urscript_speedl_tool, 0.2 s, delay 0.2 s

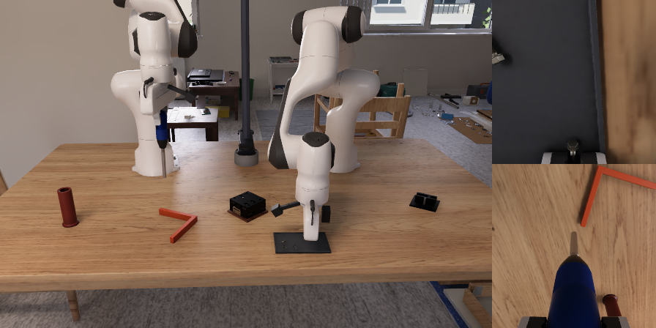R -248 324 1133, -1 100 0, -14 0 -99, 35. L 174 615 974, 0 100 -1, 13 1 99, 8. Camera 631, 0 38 92, 100 0 0

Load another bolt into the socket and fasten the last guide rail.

speedl(in_tool([0.000, 0.000, 0.000, 0.00, 0.00, 0.00]), a=5) # right
rq_move(255) # right
speedl(in_tool([0.000, 0.000, 0.000, 0.00, 0.00, 0.00]), a=5) # left
rq_move(239) # left
